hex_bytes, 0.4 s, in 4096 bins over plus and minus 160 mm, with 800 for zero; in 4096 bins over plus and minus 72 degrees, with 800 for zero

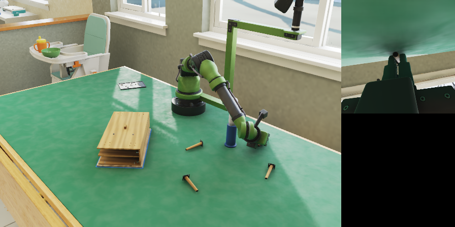R 366 697 1233, 47 57 67, -82 1 57, 8. Camera 717, 0 42 91, 100 0 0

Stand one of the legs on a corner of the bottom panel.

7887F27A9800800800FFF
